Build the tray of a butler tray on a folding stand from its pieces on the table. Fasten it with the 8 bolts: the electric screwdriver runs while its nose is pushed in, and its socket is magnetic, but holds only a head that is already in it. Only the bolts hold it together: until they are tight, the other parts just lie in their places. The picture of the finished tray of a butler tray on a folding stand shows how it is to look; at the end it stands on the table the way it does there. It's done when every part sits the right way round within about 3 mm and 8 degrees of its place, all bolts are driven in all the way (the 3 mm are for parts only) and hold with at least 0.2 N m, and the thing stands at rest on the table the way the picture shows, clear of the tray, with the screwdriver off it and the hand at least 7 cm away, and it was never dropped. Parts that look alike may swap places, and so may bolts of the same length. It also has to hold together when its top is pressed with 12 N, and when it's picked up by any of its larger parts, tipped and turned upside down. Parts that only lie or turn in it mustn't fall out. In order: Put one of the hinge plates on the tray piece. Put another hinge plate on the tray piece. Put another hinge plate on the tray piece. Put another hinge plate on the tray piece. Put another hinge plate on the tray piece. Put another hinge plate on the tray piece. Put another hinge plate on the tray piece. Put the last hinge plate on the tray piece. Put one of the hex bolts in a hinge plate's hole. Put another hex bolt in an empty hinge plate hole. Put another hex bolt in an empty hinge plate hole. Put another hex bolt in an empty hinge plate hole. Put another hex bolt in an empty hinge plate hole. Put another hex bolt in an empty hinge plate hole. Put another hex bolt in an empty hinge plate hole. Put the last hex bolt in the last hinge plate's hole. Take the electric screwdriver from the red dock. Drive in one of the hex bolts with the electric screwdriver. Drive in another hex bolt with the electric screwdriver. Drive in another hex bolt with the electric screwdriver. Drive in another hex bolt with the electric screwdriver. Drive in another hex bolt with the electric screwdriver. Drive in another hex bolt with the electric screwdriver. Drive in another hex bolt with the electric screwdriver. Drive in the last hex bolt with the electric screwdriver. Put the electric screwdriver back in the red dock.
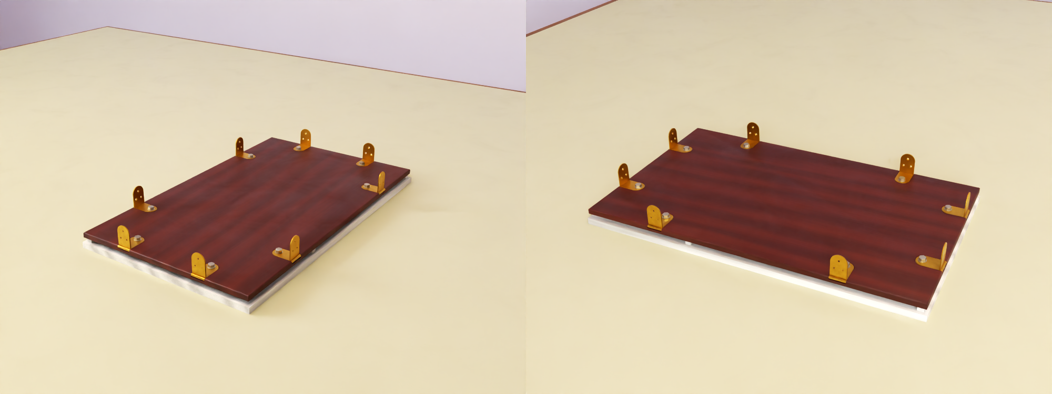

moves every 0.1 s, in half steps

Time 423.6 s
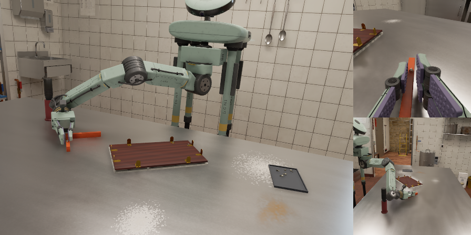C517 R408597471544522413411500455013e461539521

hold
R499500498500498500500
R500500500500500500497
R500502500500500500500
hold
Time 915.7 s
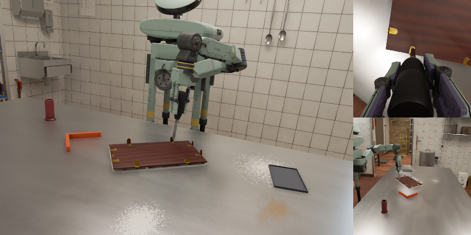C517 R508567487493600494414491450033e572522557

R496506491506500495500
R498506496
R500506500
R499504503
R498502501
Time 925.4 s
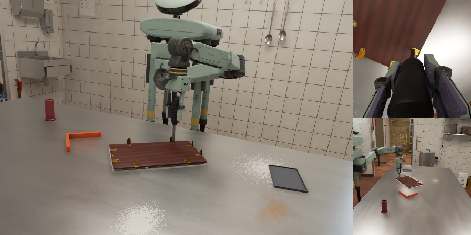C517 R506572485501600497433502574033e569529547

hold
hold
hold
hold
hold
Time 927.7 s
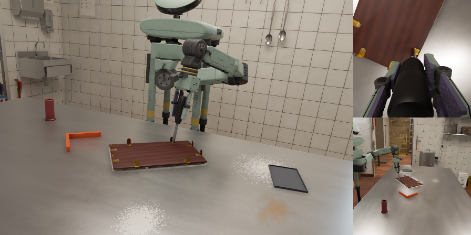C517 R511572489484597484433501575033e578538560

R524506520483500521500e529556575
R523506518483500521500
R522508519484500523500
R519510518485500520500
R515504515487500515500
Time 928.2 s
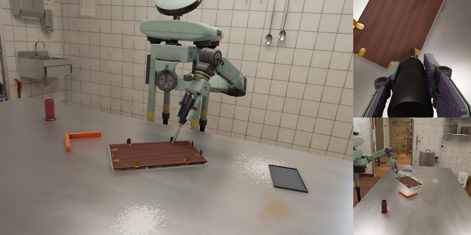C517 R516574493465588469433500574033e583556579

R510496509493500510500
R504494505
hold
R500498500
hold
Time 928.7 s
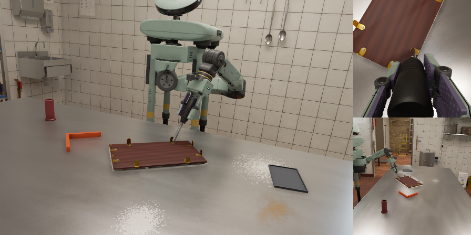C517 R517573494463587468433499574033e584559583

hold
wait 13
R500490500501494502500
R498478501506486504500
R491472500511478504500
R478476495515472504500
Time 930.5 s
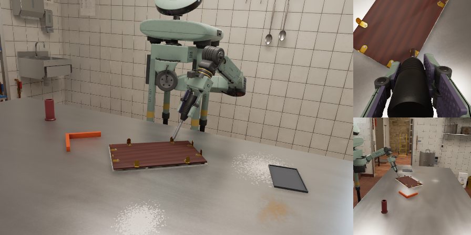C517 R516570494464588468426495568033e584555582

R465486491516468506500
R458494490516468506500
R454496490513468505500
R455494487513468505500
R454492485513466505500
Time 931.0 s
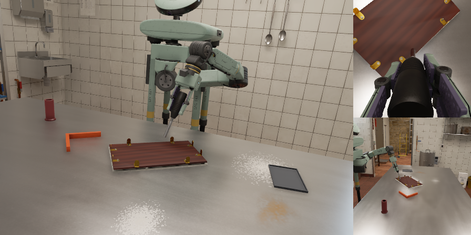C517 R506568491469591471411483542033e581542573

R454494485513466505500
R453496488511468506500
R456494489511466506500
R458492488511466506500
R456494489513466505500
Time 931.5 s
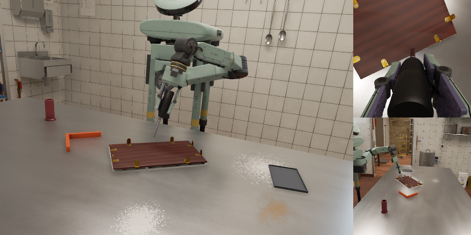C517 R494567488474593473403476510033e576530563

R456496489512468503500
R455496487511466504500e470468457
R455496487511466504500e472486447
R453498488511466504500e471498441
R452496486511466504500e468502438
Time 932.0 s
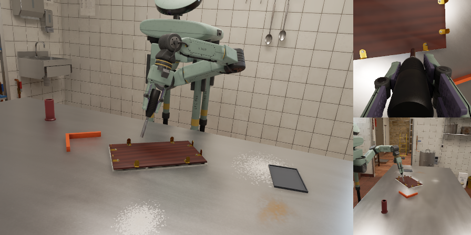C517 R481566484479595476406473477033e568523550

R454494485508466503500e464506439
R459492487508470503500e467510445
R466494493505476502500e472506458
R479496496503484501500
hold
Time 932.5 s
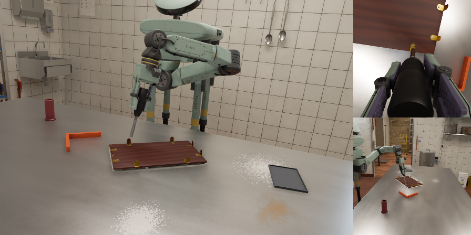C517 R472566482483596477415474454033e561524537

hold
R500498500
hold
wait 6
R500498500502498499500
hold
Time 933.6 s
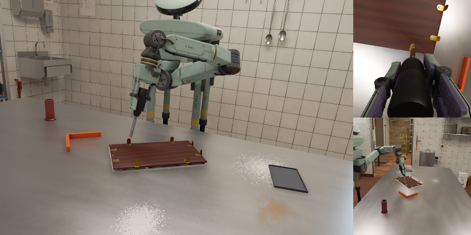C517 R472565481483596478416474453033e560524537

R501498502500500500500
hold
hold
hold
hold
R500498500
hold
hold
R500498500
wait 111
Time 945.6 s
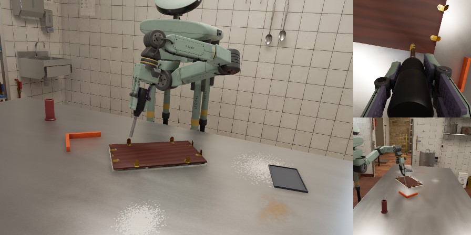C517 R472565482483596478415474453033e560524537

R497500497503500497500
R487502490508500488500
R477504484511498480500e445490446
R470504476513498475500e428496431
R469504474515498474500
